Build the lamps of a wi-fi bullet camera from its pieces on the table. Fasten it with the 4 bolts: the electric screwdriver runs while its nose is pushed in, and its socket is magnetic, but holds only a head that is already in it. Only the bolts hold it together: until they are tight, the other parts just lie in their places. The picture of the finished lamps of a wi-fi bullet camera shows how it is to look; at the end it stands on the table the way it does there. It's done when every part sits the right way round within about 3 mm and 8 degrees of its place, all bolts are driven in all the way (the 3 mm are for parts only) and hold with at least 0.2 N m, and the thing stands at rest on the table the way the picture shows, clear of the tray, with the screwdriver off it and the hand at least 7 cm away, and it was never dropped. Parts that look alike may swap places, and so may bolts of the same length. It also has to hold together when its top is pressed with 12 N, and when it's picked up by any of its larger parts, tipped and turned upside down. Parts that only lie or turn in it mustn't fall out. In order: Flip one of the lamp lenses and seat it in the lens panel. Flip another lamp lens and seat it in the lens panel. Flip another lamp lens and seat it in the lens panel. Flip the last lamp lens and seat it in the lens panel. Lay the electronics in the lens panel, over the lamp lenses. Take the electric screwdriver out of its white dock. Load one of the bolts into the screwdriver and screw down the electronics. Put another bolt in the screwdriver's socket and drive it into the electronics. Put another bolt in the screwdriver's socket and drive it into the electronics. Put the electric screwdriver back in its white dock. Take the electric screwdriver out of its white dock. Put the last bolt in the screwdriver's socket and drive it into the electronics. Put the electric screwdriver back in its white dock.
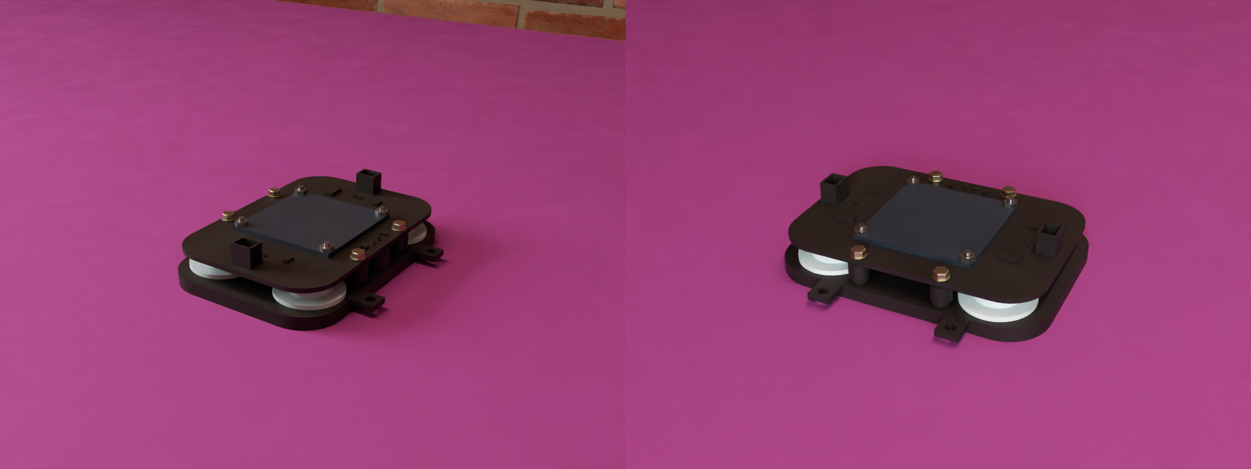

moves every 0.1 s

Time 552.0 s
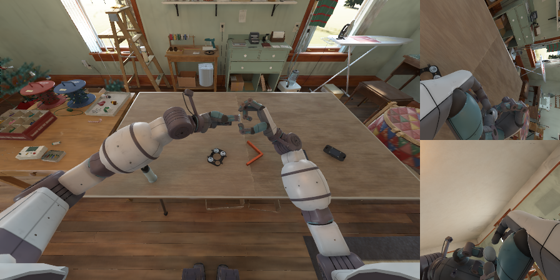C550 R531596361400501500500429570026t524526633i525590635m509554593e604647238 L531596359600499499499429429004t524460633i527426636m509444579e380611288 E500550

R507499500 L499500500
R514499499 L498500500
R523500498500500498500e516492496 L495500500500501501500
R531502497499500496500t500499500i499501500 L492500499500501502500
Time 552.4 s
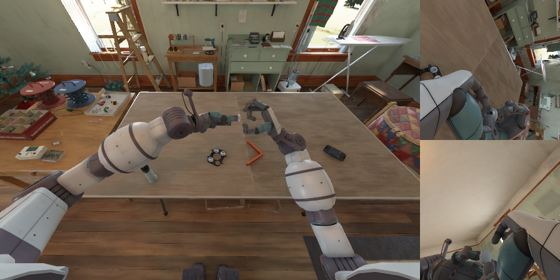C550 R537596360400502500499429570026t524526633i525590635m509554593e608646237 L530596359600500499499429429004t524460633i527426636m509444579e379610287 E500550

R539505494500500493500t500496504i499504504 L491500499501501506500
R542510490500500491500t498492510i498505507e534482487 L491501499502502510500
R546512489500500489500t496491514i497510514 L492498500503503513500
R548516488500500487500t498491514i498507514 L494496500503503516500
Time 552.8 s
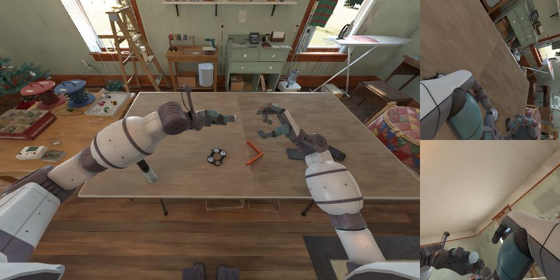C550 R555600357401514501491430571038t522518643i522598644m509554593e621639232 L526597359599513497506432427004t524460633i527426636m509444579e376604290 E500550

R549517488500500486500t500491509i499510510 L495497500503503518500
R549515489499500486500t502491505e537472486 L495498500503503519500
R549514489499500486500t500489502i500511501 L495502501503504519500
R549514489500500485500t501489501i500512501 L495508501503504519500
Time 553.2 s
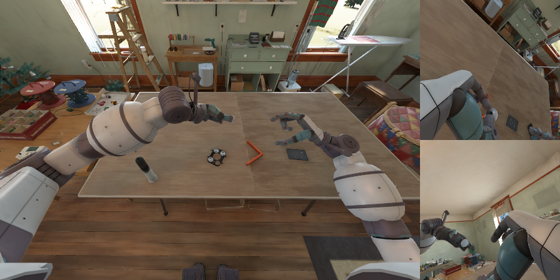C550 R576608352406534502477434571056t522506653i521610654m509554593e636628225 L523598359592539493520439424004t524460633i527426636m509444579e377594299 E500550

R548514488500500485500t501488500e529472487 L494517501503503519500
R547513488500500486500t499489500i500510499 L495523499504503519500
R546513487500500486500t499489498i501510498 L496528499504504519500e510489515
R545514486499500486500t499492498 L497529500503504519500
